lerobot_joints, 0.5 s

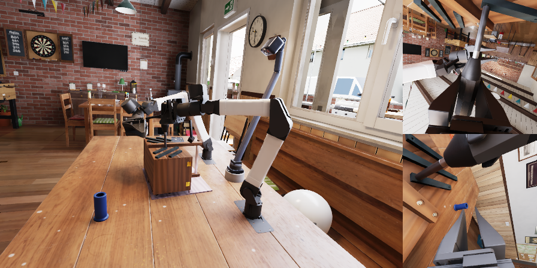R joints 18 27 78 25 30 65, 460 5 244, 9 94 -32, 22 29 93, 22. L joints 44 -16 112 5 93 1, 374 8 299, 74 -65 -20, 66 75 -1, 34. Camera 474 923 483, -28 -93 -24, -96 27 7
{"right_j1.pos": 17.9, "right_j2.pos": 26.8, "right_j3.pos": 77.7, "right_j4.pos": 25.5, "right_j5.pos": 29.6, "right_j6.pos": 65.1, "right_grip.pos": 30, "left_j1.pos": 43.9, "left_j2.pos": -15.8, "left_j3.pos": 112.1, "left_j4.pos": 5.5, "left_j5.pos": 92.6, "left_j6.pos": 1.3, "left_grip.pos": 46}

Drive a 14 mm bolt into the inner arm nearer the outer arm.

{"right_j1.pos": 11.2, "right_j2.pos": 27.2, "right_j3.pos": 76.1, "right_j4.pos": 30.0, "right_j5.pos": 34.0, "right_j6.pos": 52.4, "right_grip.pos": 30, "left_j1.pos": 43.8, "left_j2.pos": -15.7, "left_j3.pos": 112.3, "left_j4.pos": 5.3, "left_j5.pos": 92.6, "left_j6.pos": 1.5, "left_grip.pos": 31}
